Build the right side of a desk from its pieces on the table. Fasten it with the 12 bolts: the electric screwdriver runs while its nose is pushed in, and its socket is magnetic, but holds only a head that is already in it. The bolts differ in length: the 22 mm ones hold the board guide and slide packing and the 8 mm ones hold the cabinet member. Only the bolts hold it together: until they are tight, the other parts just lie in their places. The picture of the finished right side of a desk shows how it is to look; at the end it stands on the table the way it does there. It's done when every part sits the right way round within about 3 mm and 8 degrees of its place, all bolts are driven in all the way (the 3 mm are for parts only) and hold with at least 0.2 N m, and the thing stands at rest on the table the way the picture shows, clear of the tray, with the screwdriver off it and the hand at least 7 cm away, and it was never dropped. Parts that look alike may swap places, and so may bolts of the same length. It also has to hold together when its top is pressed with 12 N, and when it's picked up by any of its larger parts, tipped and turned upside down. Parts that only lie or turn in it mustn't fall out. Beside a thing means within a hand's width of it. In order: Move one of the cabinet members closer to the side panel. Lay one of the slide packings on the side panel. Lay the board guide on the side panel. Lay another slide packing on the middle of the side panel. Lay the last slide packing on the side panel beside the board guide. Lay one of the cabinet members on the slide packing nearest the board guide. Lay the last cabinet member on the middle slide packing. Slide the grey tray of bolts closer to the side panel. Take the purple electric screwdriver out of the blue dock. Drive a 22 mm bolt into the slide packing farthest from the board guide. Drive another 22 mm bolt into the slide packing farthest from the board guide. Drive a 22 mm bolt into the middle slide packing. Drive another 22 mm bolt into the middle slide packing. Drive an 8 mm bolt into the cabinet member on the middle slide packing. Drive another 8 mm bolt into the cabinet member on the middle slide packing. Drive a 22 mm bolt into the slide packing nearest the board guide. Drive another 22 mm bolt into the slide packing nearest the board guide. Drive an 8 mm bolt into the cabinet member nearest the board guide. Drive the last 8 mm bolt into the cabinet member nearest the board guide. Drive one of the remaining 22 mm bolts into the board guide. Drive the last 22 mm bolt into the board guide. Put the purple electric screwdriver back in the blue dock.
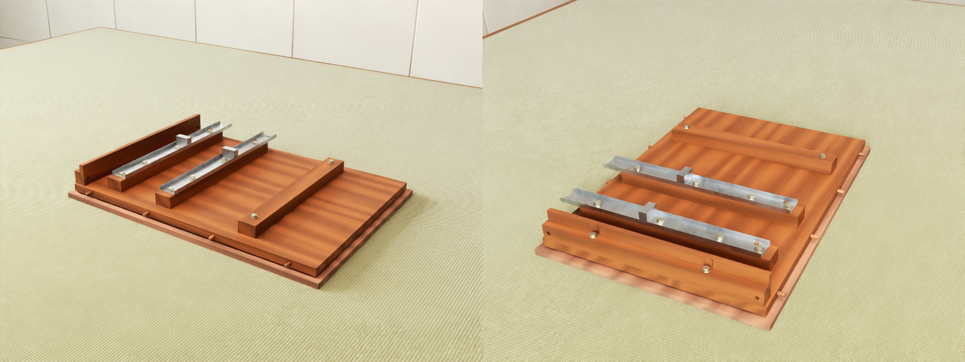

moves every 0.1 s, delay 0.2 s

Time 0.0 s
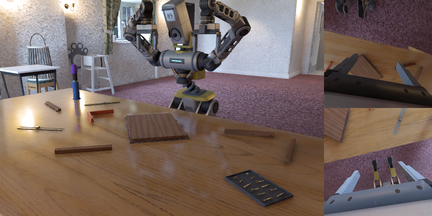C515 R481521641500600500422500562110e453498699 L554521585500600500578500438110e605491629

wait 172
L502499499500500502500
L504498499500499504500
L506496498500498506500
L507496498499498507500e512503505
L509495497499498509500
L511494497499498511500e519508505
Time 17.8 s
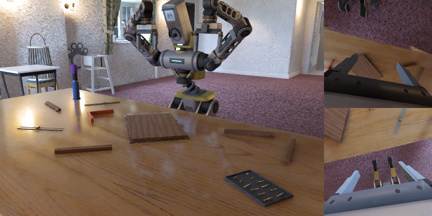C515 R481521641500600500422500562110e453498699 L556520584493600499579505439110e610492630

L513494495500497514500
L513494495500497515500e523513506
L514495495500496516500
L514495494500495518500e525519507
L515497492501493519500
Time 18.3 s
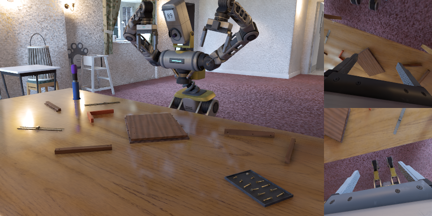C515 R481521641500600500422500562110e453498699 L562517582469595497578524443110e622499633

L515499490502491519500e522524505
L514504488505488518500
L514508486508485518500e518528501
L513514483512482517500
L510519481516480516500e512530498
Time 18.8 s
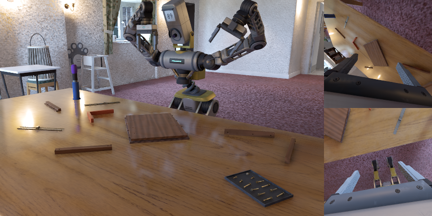C515 R481521641500600500422500562110e453498699 L570517577438578493573554459110e633513635

L506525479520479515500
L502528479522479513500
L496531480524480512500e501528492
L488532481526481511500e497527490
L480531482527482510500e493526487
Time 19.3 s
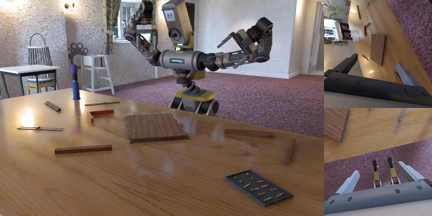C515 R481521641500600500422500562110e453498699 L574530566421561490560579510110e637530632

L474530484527484509500e490524485
L467527486526487508500e487521483
L461523488525488506500e483516482
Re501501500 L456520491524489504500e481511482
L453517495523490503500e480508482
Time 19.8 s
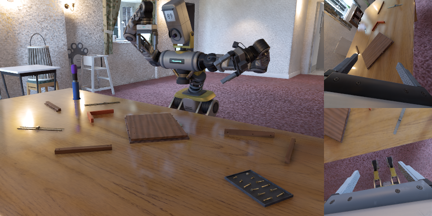C515 R481520641500600500422500562110e452497699 L560546557414550493535569563110e630543623

L447511496525490502500e475503479
Re502501500 L447505499522491500500e474496480
L453506501519492498500e477495484
L456502502516492498500e477492485
Re501500500 L457500503514492497500e478488487
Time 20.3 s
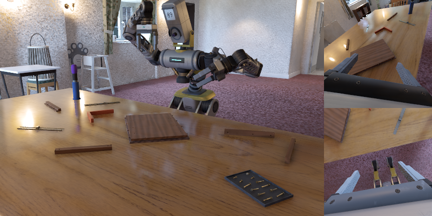C515 R481521641500600500422500563110e453498699 L534553555413549499520537591110e618544613

L460498504513492496500e479486489
Re502502500 L465496504511492496500e480485491
L469495504509492496500e482482493
Re502502500 L473494502507491495500
L476492502506491496500e484481497
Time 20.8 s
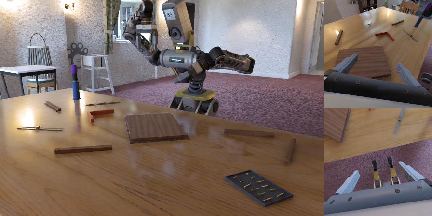C515 R481521641500600500422500563110e453498699 L512552557416555500508512599110e606536607

L481494501505492496500
L485491500503492497500e489480500
L487494500503493497500
L489493499502493498500e492484501
L492494499501494498500
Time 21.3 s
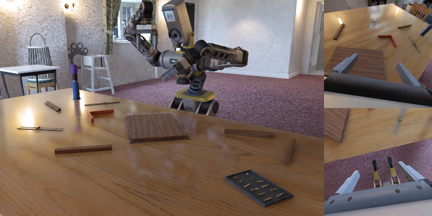C515 R481521641500600500422500562110e454499699 L501548557421561493492502600110e598527606

L494494500501495498500
L496496499501496498500e496491501
L497496499500497499500
hold
hold
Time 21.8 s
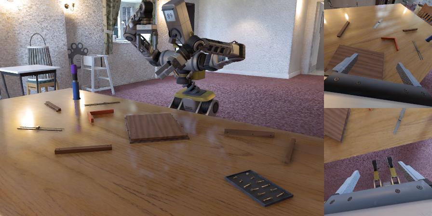C515 R481520641500600500422500562110e453498699 L497545557424564487483500599110e595521606

hold
hold
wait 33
B501500502
R502500498500499500500 L504500498500499500500 B503500510
R506500495500498500500 L512500496500497500500 B507500521
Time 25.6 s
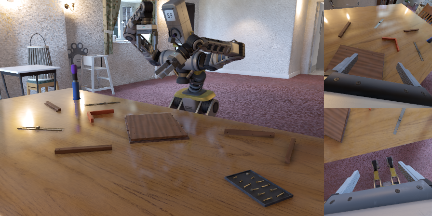C515 R481521641500600500422500562110e453498699 L497545557425564486482500598110e596521606

R511500492500496500500 L522500494500496500500 B512500533
R514500490500495500500 L527500494500496500500 B516501544
R515501491500495500500 L529501495501495500500 B519501554
R515500492500496500500 L528501497501495500500e519502509 B521501562
R512500494500496500500 L523500499500496500500 B524501569
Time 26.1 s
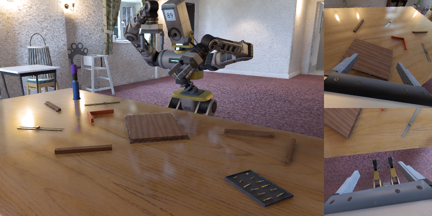C515 R492521626500600500412500548110e459498677 L522544547428564473465501594110e615523613

R510500496500496500500 L519500500500497500500 B525502573
R509500497 L515501501500498500500 B526502576
R507500499500498500500 L511500502500498500500 B527502577
R503500500 L506499502 B526502576
R500500499499500500500 L501500500 B525502573
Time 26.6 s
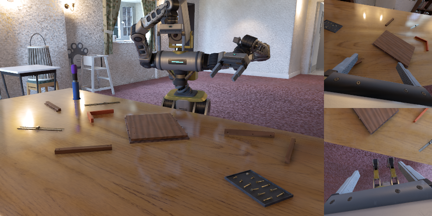C515 R520521604500600500401500516110e473498643 L574545538441564450436500577110e641524630

R498500500499501500500 L496500499500501500500 B523502568
R495500500500502500500 L491500496500502500500 B521501561
R492500500500503500500 L487500494500502500500 B519501553
R489500500500503500500 L483500492500503500500 B515500544
R487500499500503500500 L480500490500504500500 B511500533
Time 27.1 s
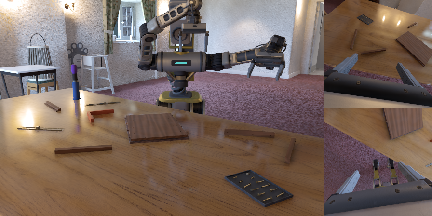C515 R543521590500600500400500491110e486498618 L612545541455564437419500558110e652524645

R485500499500504500500 L478499488500504499500 B507500522
R483500498500505500500 L476499486500505499500
R482500498500505500500 L473501485500505500500e487494481 B503500497
R481499498500506500500 L471500485500505500500 B506500485
R481500498500506500500e481498501 L471500485500505500500 B511500473
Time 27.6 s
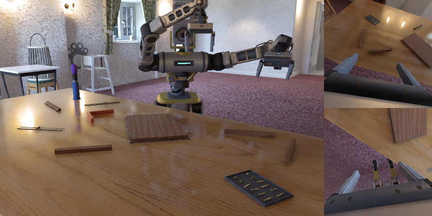C515 R544521586500600500401500490110e483499609 L614545537456564437418500558110e649522639

R481501498501505500500 L471501486500505500500 B516500461
R481500499501505500500 L471499488500505500500 B520499451
R482500500500505500500 L472500490500505500500 B524498442
R484500502500504500500 L475500493500505500500 B527498435
R487500502500504500500 L478500496500504500500 B529498429
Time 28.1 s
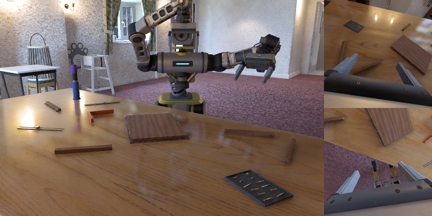C515 R520521578500600500401500514110e462499611 L576544514442564450434500575110e630520603

R491500502500503500500 L483500498499503500500 B530498426
R493500503500502500500 L487500499499502500500 B530498424
R496500502e496498504 L492500499 B530498424
R498500501500501500500 B529498426
R501499500500500500500 L502499500 B528498431
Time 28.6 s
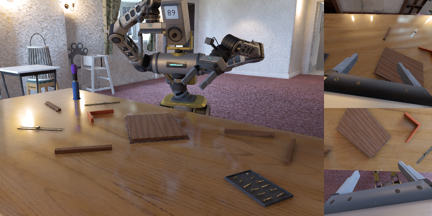C515 R484521572500600500411500546110e438499619 L516545493429564472463500593110e595521560

R504499498500499500500 L507499500500499500500e506497503 B525499437
R506500496500498500500 L513500498500498500500 B522499445
R508500495500497500500 L518500496500497500500 B518499454
R510500493500496500500 L521499494500496501500 B514499465
R512500491500496500500 L525499493500496501500 B509500477
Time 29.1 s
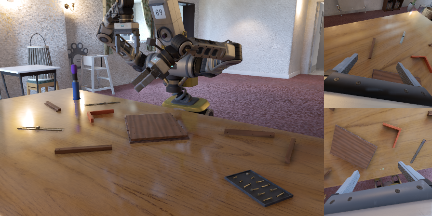C515 R459521572500600500424500565110e426498628 L472545487424564488484500599110e568520537

R514500489500495500500 L528500492500495500500 B504500489
R515499489500495500500 L529500491500495500500
R513499491500496500500 L525499493500496500500e520498504
R508500494500497500500 L516500496500497500500
R503501497 L507500498
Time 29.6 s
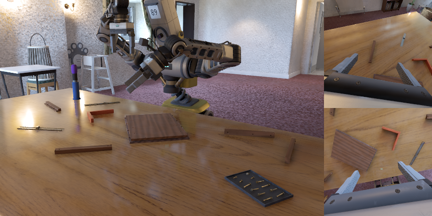C515 R459520567500600500422500563110e430498624 L474544483424564486482500598110e574521534

R501501499499499500500 L503501499
hold
hold
hold
hold
